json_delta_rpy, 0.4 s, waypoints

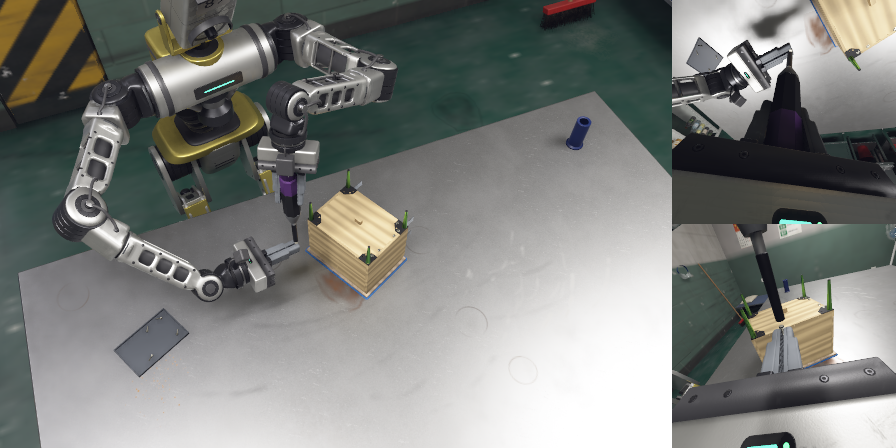R 462 -18 944, 0 100 -9, 100 0 0, 2. L 468 -14 1135, 25 -19 -95, 62 78 0, 34. Base. Camera 1176 -326 2148, -49 29 -82, 52 85 -1

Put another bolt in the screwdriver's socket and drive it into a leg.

{"right": {"position": {"x": 1.4, "y": -0.8, "z": 10.5}, "rotation": {"roll": 0.1, "pitch": 0.0, "yaw": 0.0}, "grip": 0.04}, "left": {"position": {"x": -0.4, "y": 0.0, "z": 1.4}, "grip": 0.21}, "base": {"forward": -0.1, "left": 0.0, "turn_left": 0.0}}
